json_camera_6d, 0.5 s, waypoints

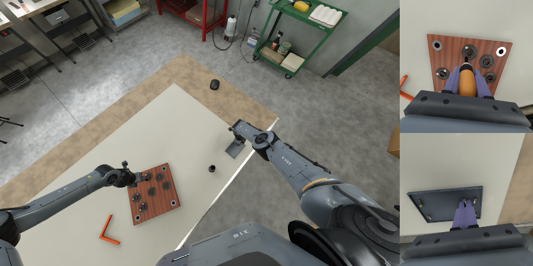R 301 85 1046, 16 47 87, 60 -75 29, 3. L -369 285 817, 0 36 93, 96 -25 10, 31. Base. Camera 1023, 0 -36 -93
{"right": {"position": [0.301, 0.085, 1.046], "rotation": [-0.785, -0.471, 0.402, 0.597, -0.747, 0.291], "gripper": 0.003}, "left": {"position": [-0.369, 0.285, 0.817], "rotation": [-0.271, -0.900, 0.342, 0.962, -0.253, 0.098], "gripper": 0.031}, "base": [0.000, 0.000, 0.000]}

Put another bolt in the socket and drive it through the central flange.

{"right": {"position": [0.299, 0.078, 1.024], "rotation": [-0.786, -0.471, 0.401, 0.597, -0.746, 0.294], "gripper": 0.000}, "left": {"position": [-0.368, 0.288, 0.822], "rotation": [-0.271, -0.900, 0.340, 0.962, -0.253, 0.098], "gripper": 0.000}, "base": [0.000, 0.000, 0.000]}
